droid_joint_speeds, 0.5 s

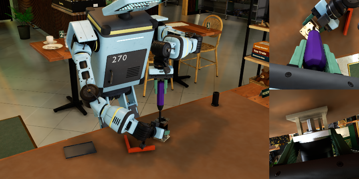R joints 70 17 -70 51 124 -75 77, 481 -17 45, -37 82 -43, -91 -41 0, 60. L joints 109 4 -82 79 87 -97 44, 492 -40 278, 3 0 -100, -50 -87 -1, 32. Torso joints 464. Camera 1559 -826 870, -78 47 -40, 52 86 -1

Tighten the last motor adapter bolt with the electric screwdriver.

[0.00, 0.00, 0.00, 0.00, 0.00, 0.00, 0.00, 0.51, 0.00, 0.00, 0.00, -0.01, 0.00, 0.00, -0.01, 0.76, 0.000]
